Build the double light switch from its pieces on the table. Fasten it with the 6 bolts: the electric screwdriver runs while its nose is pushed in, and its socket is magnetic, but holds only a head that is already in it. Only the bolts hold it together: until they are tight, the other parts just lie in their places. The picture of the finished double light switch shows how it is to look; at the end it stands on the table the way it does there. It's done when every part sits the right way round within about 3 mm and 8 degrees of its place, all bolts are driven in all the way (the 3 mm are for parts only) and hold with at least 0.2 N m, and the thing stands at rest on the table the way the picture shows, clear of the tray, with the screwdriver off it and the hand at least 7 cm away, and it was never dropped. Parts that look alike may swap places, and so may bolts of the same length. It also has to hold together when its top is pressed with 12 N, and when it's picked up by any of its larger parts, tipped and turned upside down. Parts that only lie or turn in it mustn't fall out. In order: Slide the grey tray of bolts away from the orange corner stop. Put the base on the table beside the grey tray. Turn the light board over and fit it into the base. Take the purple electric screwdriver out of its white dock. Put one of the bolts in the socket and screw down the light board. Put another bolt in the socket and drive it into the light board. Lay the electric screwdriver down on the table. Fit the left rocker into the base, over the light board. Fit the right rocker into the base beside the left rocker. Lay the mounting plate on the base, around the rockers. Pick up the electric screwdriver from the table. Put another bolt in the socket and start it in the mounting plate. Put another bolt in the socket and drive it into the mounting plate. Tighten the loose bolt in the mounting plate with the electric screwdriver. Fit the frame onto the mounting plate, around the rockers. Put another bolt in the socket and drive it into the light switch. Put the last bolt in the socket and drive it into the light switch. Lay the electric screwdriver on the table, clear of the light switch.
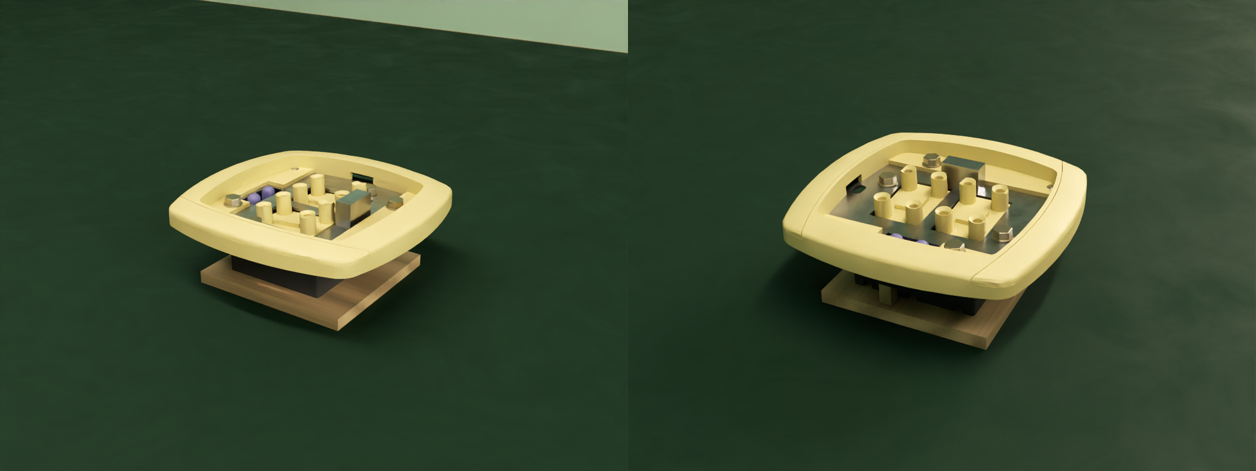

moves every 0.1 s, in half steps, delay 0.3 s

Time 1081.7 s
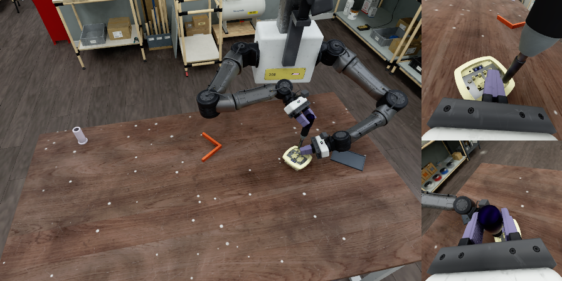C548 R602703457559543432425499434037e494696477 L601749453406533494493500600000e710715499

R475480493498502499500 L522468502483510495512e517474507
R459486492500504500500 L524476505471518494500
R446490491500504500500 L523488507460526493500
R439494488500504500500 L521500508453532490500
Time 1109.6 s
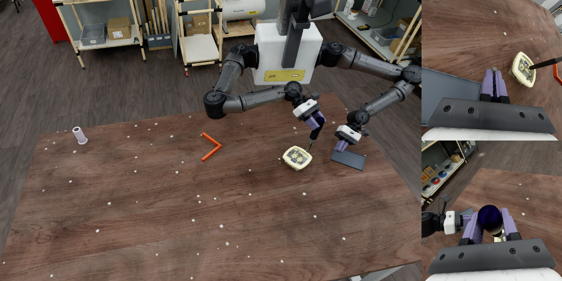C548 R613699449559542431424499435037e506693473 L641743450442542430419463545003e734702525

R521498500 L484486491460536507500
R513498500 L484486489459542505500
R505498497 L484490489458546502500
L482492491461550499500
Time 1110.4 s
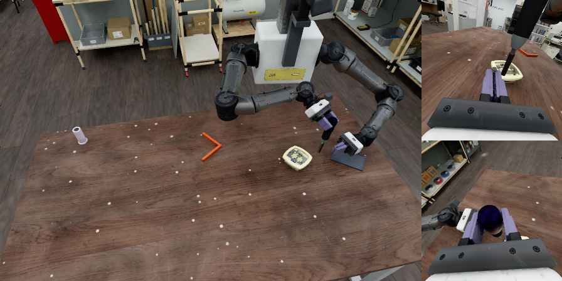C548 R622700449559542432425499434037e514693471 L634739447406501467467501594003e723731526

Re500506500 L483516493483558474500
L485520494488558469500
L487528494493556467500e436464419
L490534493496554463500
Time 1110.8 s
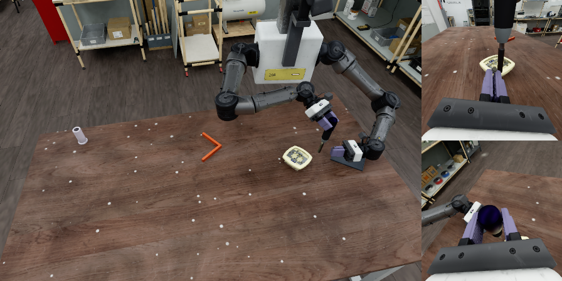C548 R622700449559542432425499434037e514694471 L631741445401511509511522597003e713728509

L490544493502550459500
L488546499505544462500
L486538506507536469500
L483530516505524476500
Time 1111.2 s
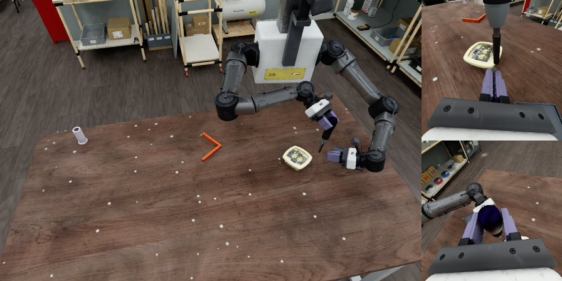C548 R622700448559542432425499434037e514694471 L630748443419535546554517582003e698721493

L479516521502512486500
L481508522
L487502515
L493500508
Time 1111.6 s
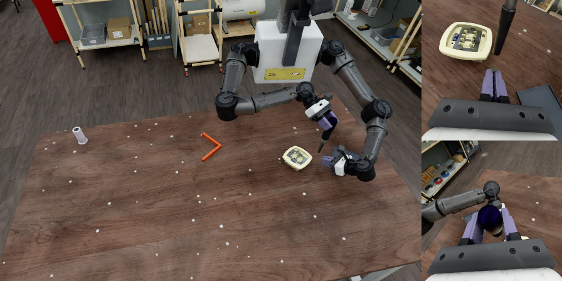C548 R622700448559542432425499434037e514694471 L626755444440548564574501568003e689719486

hold
L498500499
hold
L500500500500502500500
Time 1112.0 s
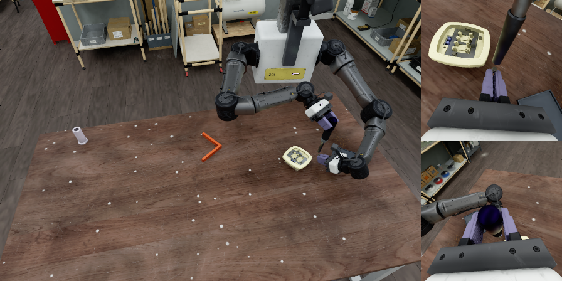C548 R622700449559542432425499434037e514694471 L624755447441549565574500567003e690720487

hold
hold
hold
hold
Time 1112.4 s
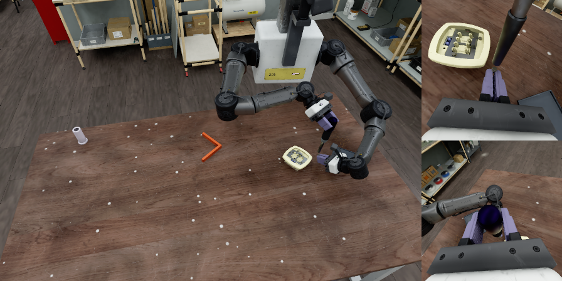C548 R622700448559542432425499434037e514694471 L624755447442549565575500567003e689720487

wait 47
L500496500
L498494501
L497490503502500501500
L497486503
L499488502
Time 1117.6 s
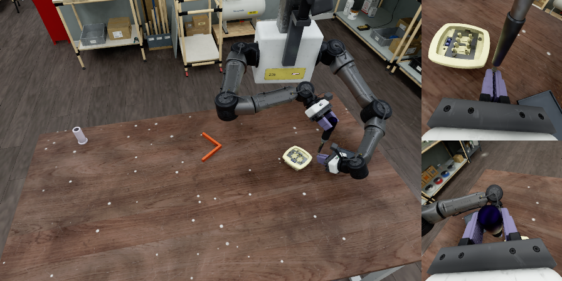C548 R622700449559542432425499434037e514694471 L623755448442549565575500567003e689720487

L500492500
L500494500
L500492500499500502500
hold
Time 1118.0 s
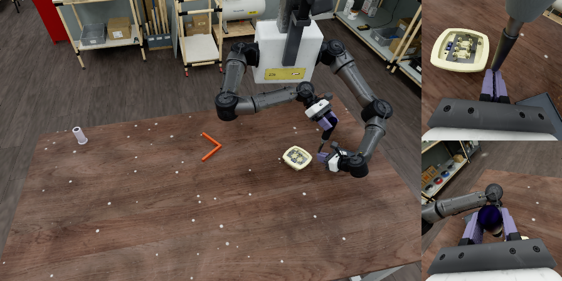C548 R622700448559542432425499434037e514694471 L623752448442548566575499567003e690719487

L499494498
L500494500502488501500
L499494502502474501500
L503496503502468501500
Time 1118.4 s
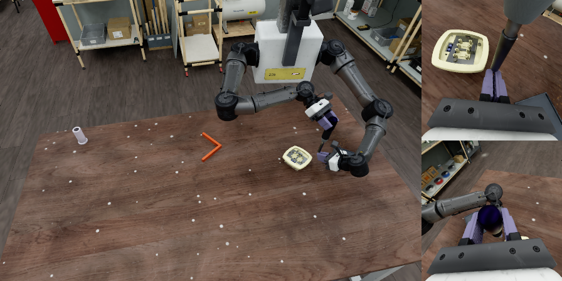C548 R622699449559542432425499434037e514693471 L623752448442548565575500567003e690719487

L506496502499468502500
L502496499499468502500
L501496498501468502500
L501496498501466502500e540498528
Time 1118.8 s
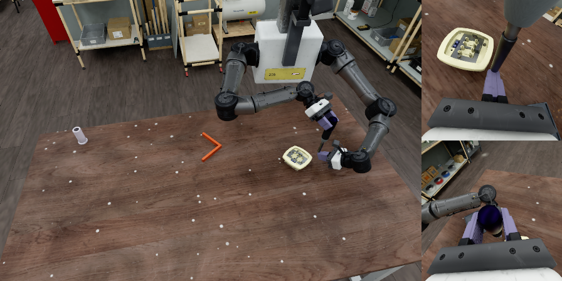C548 R622700449560542432425499434037e514694471 L623751449429548552559500581000e699720493

L501498498500466500500
L500498500500468500500
L499500504499468502500
L498500506499468502500
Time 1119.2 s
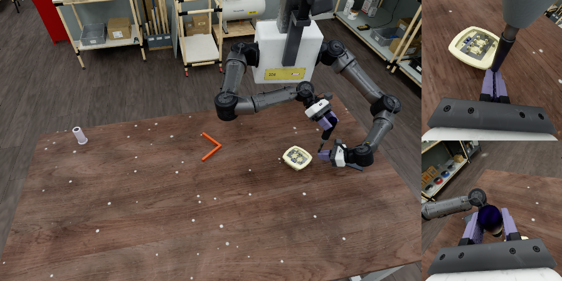C548 R622700448559542432425499434037e514694471 L623751449418548532537500593000e707720499

R500498500500500500500 L501500498500506500500
hold
hold
hold
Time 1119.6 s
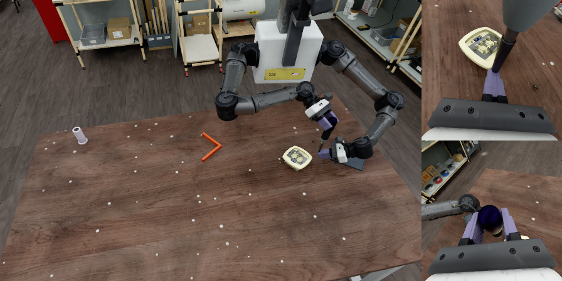C548 R622700449559543432425499434037e514693471 L623751450415548521524500597000e711721503

hold
hold
hold
hold
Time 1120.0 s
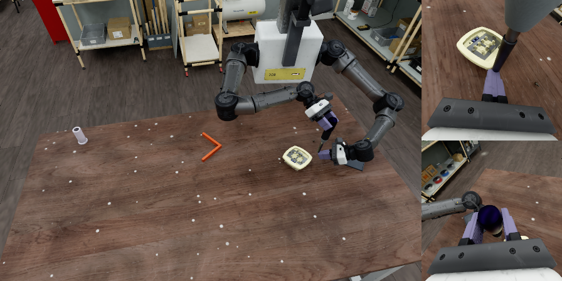C548 R622700449559543432425499434037e514693471 L623751449415548524527500596000e710721502

L500500500500500500514
L499500502500500500512
L500500500
hold
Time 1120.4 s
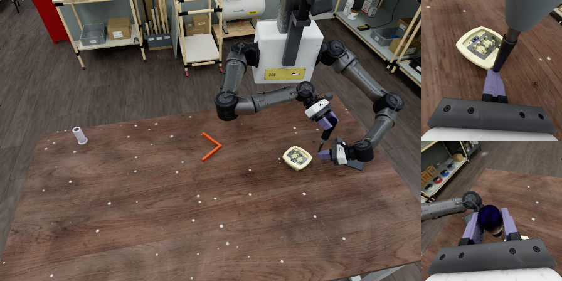C548 R622700449559543432425499434037e514693471 L623751449415547524528500596000e710721502

hold
hold
R498498501
R491498502 L502500501
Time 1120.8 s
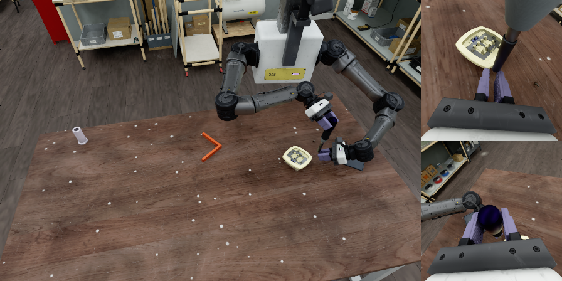C548 R622700449559543432425499434037e514693471 L623751449415547524527500596012e710721502

R481498501 L502500499
R468498497 L502500499
R453498488 L501498498500498500500
R442498477 L501496498500494500500
R436498469 L497492495500488500500
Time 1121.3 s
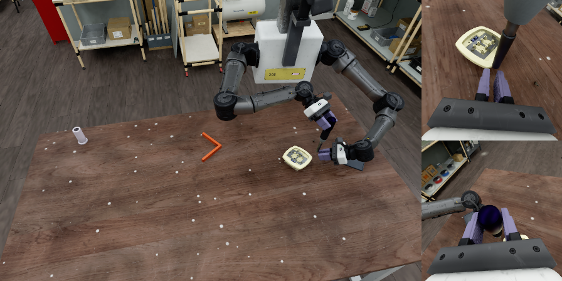C548 R619700449559543432425499434037e510693472 L623751449415548524527500596012e710721502

R435500466 L492484493501478498500
R441502468 L488478492501470498500
R452508473 L488478490501468498500
R468512482 L490480491501470498500
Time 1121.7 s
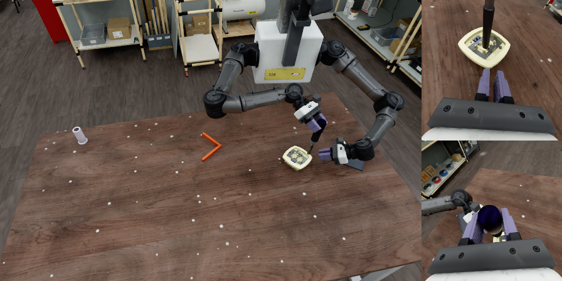C548 R606700444559543432425499434037e496693476 L623750449414548518521500598012e712720503

R486514492 L492482491500476500500
R497510497 L495488494500484500500
R500504500
R500500500
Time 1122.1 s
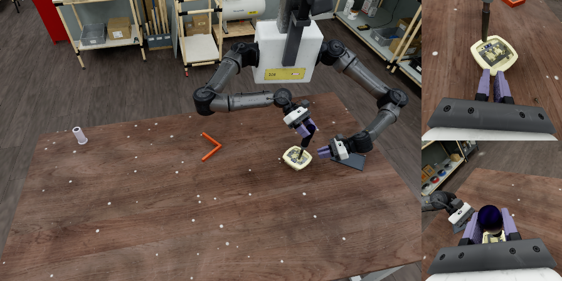C548 R597702439559543432425499434037e489694480 L620745447413549498498500600012e716716506

hold
hold
hold
hold
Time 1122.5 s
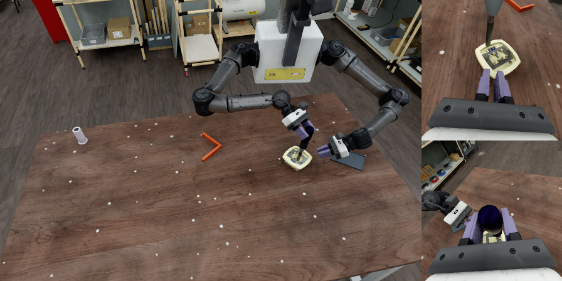C548 R597703439559543432425499434037e489695480 L619744447413549494493500600012e716716506

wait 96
L501500502502498499503
L502504509504496493500
L505508518508490481500
L508510531513484468500
L510512543521480458494e512430489
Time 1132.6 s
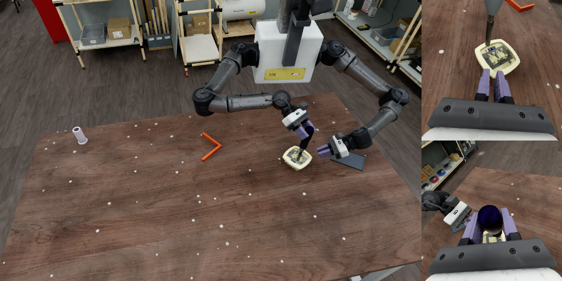C548 R597703439559543432425499434037e489695480 L620745448414551494492498600012e717715506

L514514552525476451500
L515512556526474447500
L517510557524472447504
L517508557524472445500
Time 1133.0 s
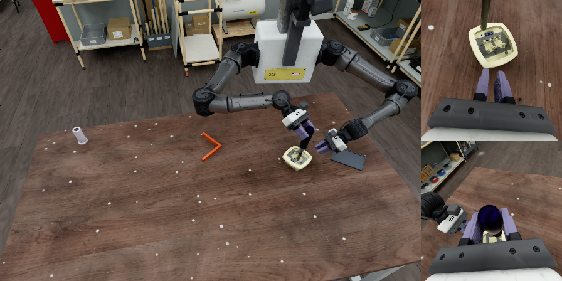C548 R597703439559543432425499434037e489695480 L622747457434574491476489596015e719702504

L516508559526472445500
L516512559526472445500
L516518561526472445500
L514522560525474449500e446482455
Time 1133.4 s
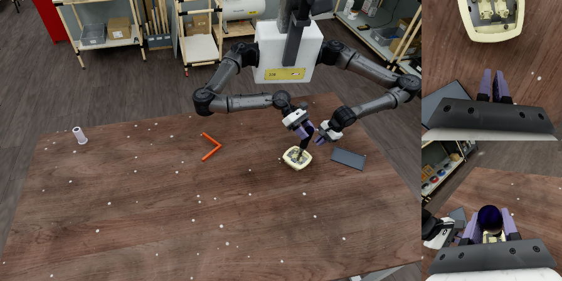C548 R597703439559543432425499434037e489695480 L625749469470595497451488586009e714692498

L513526554522476454500
L511524541519482464500
L507516527514488475500
L504508516508494486500
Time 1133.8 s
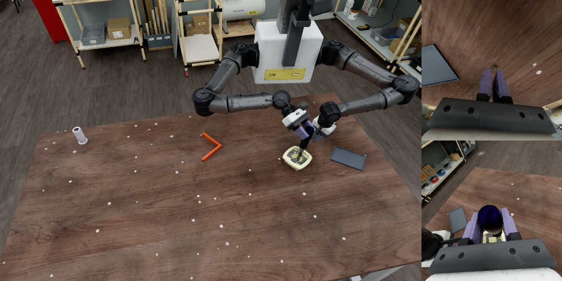C548 R597703439559543432425499434037e489695480 L628753482506599511432496573009e704689489

hold
hold
L500502500500500500500
hold
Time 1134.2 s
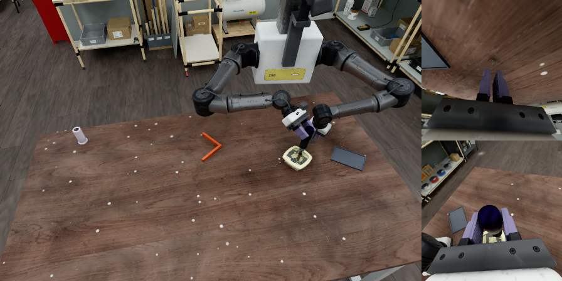C548 R597703439559543432425499434037e489695480 L629755486518597518427500569009e699689486

hold
hold
hold
hold
hold
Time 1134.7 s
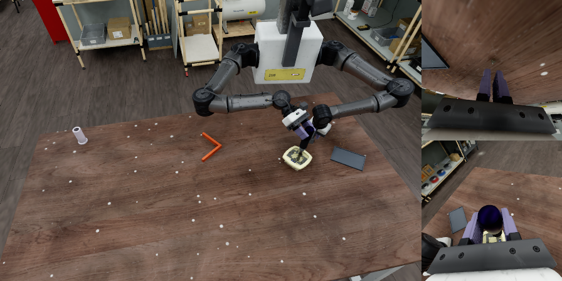C548 R597703439559543432425499434037e489695480 L629756486518597518427500569009e699689486

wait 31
L500504500
L502514501
L503522503
L505526504
L505524504
L504518501
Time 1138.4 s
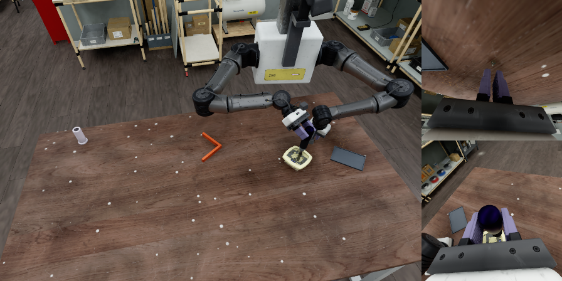C548 R597703439559543432425499434037e489695480 L629758486518597518427501569009e700691486

L502510501
L500506500
L500504500
L500504500500500500491
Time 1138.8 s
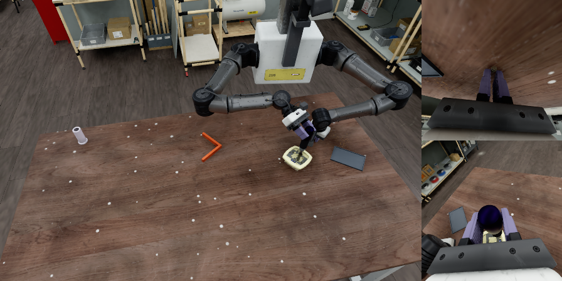C548 R597703439559543432425499434037e489695480 L630762487518597518427500569009e700694487

hold
hold
hold
hold
hold
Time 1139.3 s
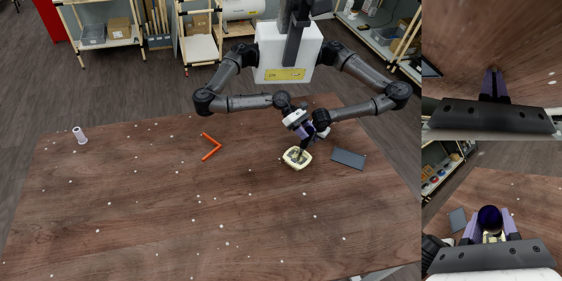C548 R597703439559543432425499434037e489695480 L630762487517597518427500569003e700694487

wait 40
R505498504 L500502500
R517496507 L500496500
R533494514 L504482499499502502500
R547492518 L510464495497506503500
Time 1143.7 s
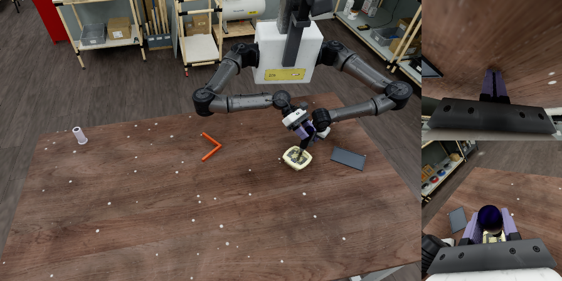C548 R597703439559543432425499434037e490695480 L630762487518597518427500569003e700694487

R556490521 L526454489493512508500
R558490523 L543452481487520515500e560464545
R558492523 L561460478483528522500
R558492523498500499500 L574468476480536527500
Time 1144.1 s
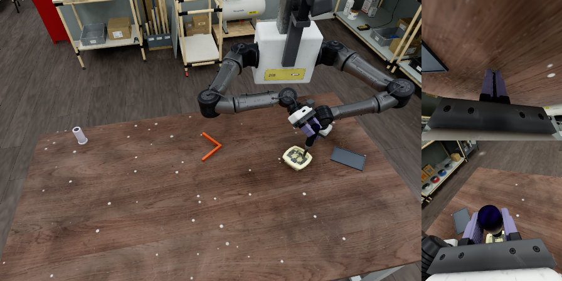C548 R607702443559543432425499434037e498694475 L633756486515598515431500572003e704690489

R550490521 L582474470476540531500e599492610
R539496518 L582478468475540530500
R522496511 L573480465476542533500
L556486464480542534500
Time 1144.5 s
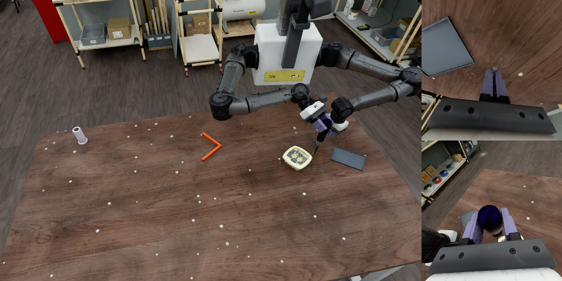C548 R620700448559542431425498434037e511694471 L651748479494600496455501589003e724686508

L530490461488544534500e525506551
R499498498 L496500455496546534500
L467506449504548535500
L445508446513550535500
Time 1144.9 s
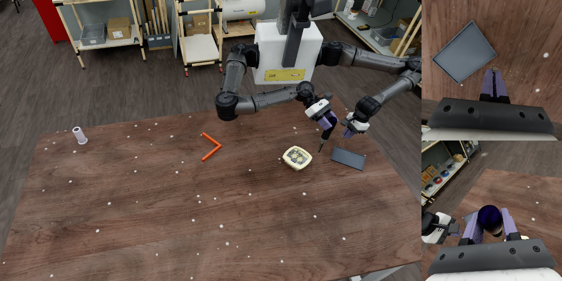C548 R622700449559543432425499434037e514693471 L661745472470595490481504598003e736688528

L434506447515552536500
L432506449517552536500
L434506449517550536500
L434508449515550536500
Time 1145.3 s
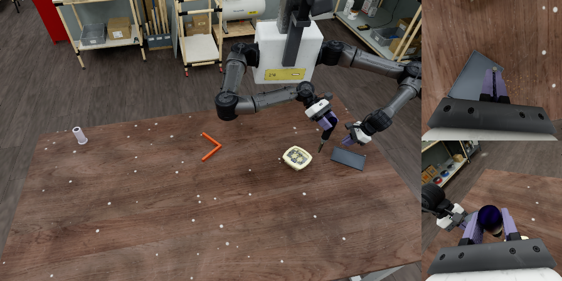C548 R622700449559543431425498434037e514693471 L652747461446583513518496598003e728692514

L437514450515548534500
L441522454514546531500
L446528465513540527500
L451528482510532522500
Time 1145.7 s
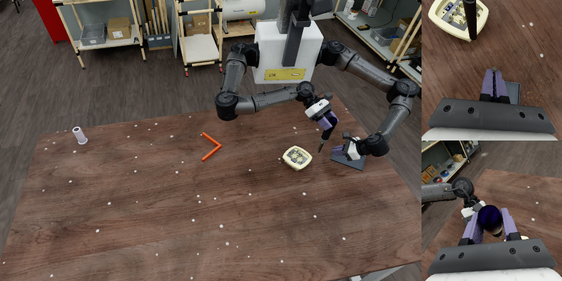C548 R622700449559543432425498434037e514693471 L638749449437564545554494584003e709703495

L461522497504520514500
L471512512503510505500e476506491
L480506517
L488502513
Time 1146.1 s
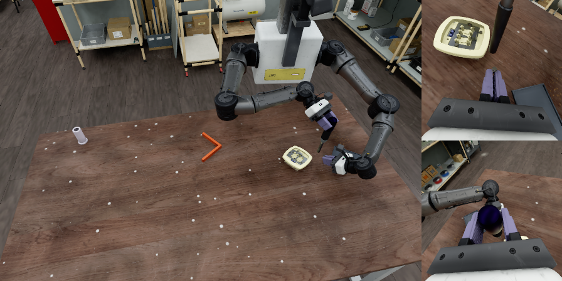C548 R621700449559543432425498434037e514693471 L627754444441549564573499568003e690711484

L494500507
hold
hold
hold
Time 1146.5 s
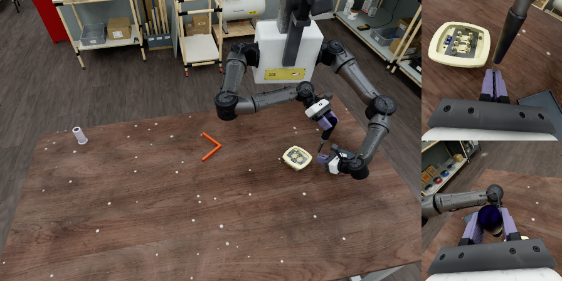C548 R622700449559543432425498434037e514693471 L624755447442549565574499567003e690711484

L500500500
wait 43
L498496501499500502500
L497492503
L494490505501500502500
L495488503
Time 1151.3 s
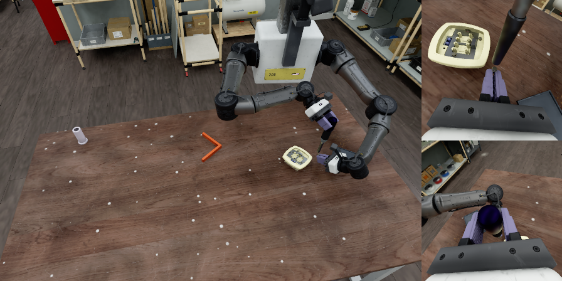C548 R622700449559543432425498434037e514693471 L623755448442548565574499567003e690711484

L498490501
L500490500
L500492500
L500492500
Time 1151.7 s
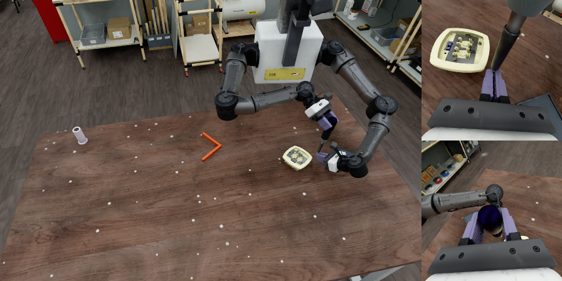C548 R622700449559543432425498434037e514693471 L623753448441547566574500567003e691711485

hold
L501494498502496501500
R500502500500500500500 L500494500502482501500
L501494502500472500500
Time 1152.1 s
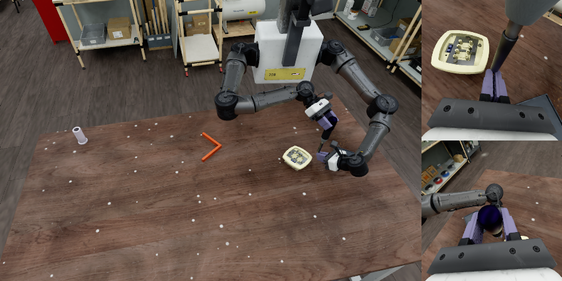C548 R622699449559542432425499434037e514693471 L623752449441548565574500567003e691710485

L506498502500468500500
L504498501501466502500
L502498499501466502500
L501496498500468500500
